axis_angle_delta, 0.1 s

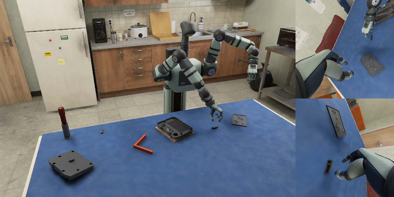R 500 53 826, 26 -15 -95, 42 91 -3, 18, tips 13 17 105, 13 60 105, 6 36 62, -8 34 55. L 411 332 1038, -1 0 -100, -87 49 1, 13, tips 13 -21 104, 13 -58 105, 6 -37 62, -8 -34 55. Base. Camera 1583 -696 1615, -87 22 -44, 26 96 -3

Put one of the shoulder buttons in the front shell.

right position: 0.2 -0.2 0.0; rotation: 0.02 0.45 -0.89 9.0; gripper: 1.4; thumb: 0.0 0.4 -0.2; index: 0.0 -0.8 -0.1; middle: 0.0 0.0 0.0; ring: 0.0 0.0 -0.1
left position: 0.0 0.0 0.0; gripper: 1.4; thumb: 0.0 0.0 0.0; index: 0.0 0.0 0.0; middle: 0.0 0.0 0.0; ring: 0.0 0.0 0.0
base: 0.0 0.0 0.0
